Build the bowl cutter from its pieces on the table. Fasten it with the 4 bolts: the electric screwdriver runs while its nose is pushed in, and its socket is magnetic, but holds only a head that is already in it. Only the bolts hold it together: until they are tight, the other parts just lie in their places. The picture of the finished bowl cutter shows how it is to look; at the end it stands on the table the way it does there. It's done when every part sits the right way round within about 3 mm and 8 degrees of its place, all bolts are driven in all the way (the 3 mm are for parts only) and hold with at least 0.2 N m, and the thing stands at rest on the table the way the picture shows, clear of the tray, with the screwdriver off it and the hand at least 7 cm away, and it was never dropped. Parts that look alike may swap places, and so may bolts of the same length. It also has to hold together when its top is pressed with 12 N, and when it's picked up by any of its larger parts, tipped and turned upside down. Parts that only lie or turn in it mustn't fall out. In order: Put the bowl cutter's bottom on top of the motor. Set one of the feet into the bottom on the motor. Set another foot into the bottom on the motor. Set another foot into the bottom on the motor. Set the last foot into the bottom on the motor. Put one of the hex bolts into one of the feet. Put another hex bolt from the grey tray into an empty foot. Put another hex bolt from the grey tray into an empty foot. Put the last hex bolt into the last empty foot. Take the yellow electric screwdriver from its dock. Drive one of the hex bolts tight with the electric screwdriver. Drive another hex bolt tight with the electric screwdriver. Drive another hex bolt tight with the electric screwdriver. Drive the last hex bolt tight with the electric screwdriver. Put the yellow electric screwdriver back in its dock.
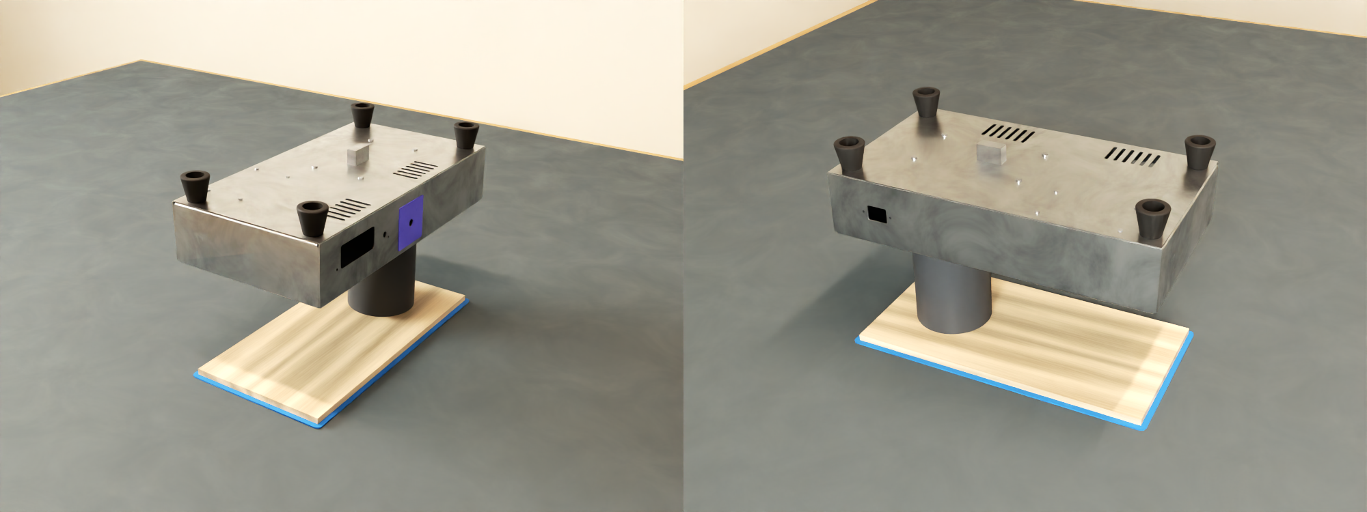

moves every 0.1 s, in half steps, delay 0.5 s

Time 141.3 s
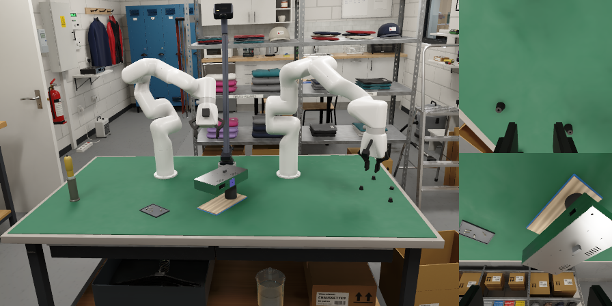C518 R469636699496587450600501492089e381571784 L652665658499600500422499563034e578564728

L511550498
L500536500
L499518499
hold
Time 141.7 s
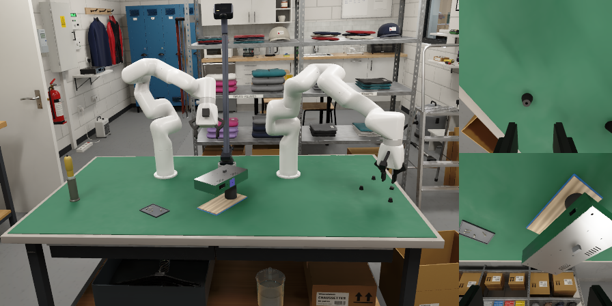C518 R469636699496587450600501492089e381571784 L669678657500600501422499563034e583575706

L499500499
hold
hold
hold
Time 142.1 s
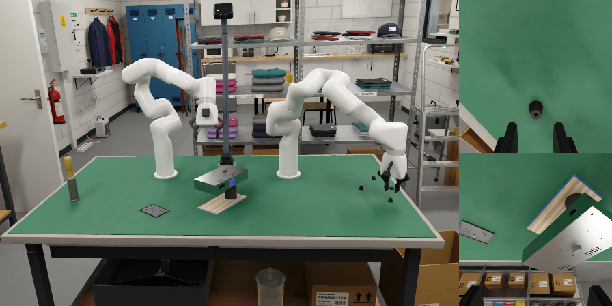C518 R469636699496587450600501492089e381571784 L672688656500600500422500563034e587580700

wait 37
L500504500
L501514499
L500524500
L499532499
L499532499
L500526500
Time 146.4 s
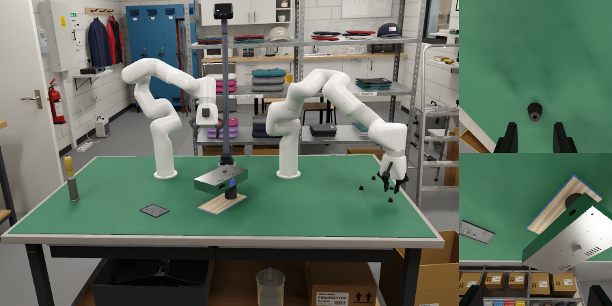C518 R469636699496587450600501492089e381571784 L672688656500600500422500563034e587580700

L501518501
L501512501
L500508500
L500506500
